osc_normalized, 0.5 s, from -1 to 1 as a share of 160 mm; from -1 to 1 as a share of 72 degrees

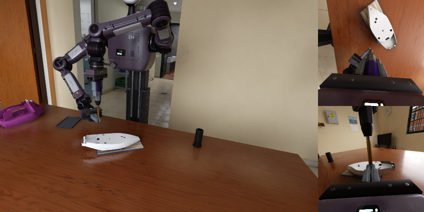R 437 -13 96, 59 81 -1, 81 -59 1, 3. L 443 -4 244, 0 0 -100, 100 -1 0, 29. Base. Camera 1191 495 493, -92 -22 -32, -26 96 8

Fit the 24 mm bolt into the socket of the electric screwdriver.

[0.000, 0.000, 0.000, 0.000, 0.000, 0.000, 0.90, 0.000, 0.000, 0.000, 0.000, 0.000, 0.000, 1.00, 0.000, 0.000, 0.000]
